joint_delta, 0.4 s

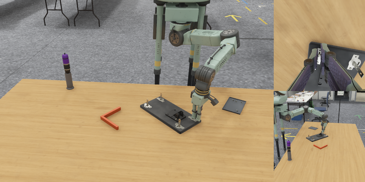R joints -50 102 102 85 -108 -84 94, 773 78 46, -10 -3 -99, 80 -59 -7, 6. Torso joints 620. Base. Camera 1839 -107 788, -86 -9 -50, -10 99 -1

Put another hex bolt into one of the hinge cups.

R500495502500505503499494 B500500500
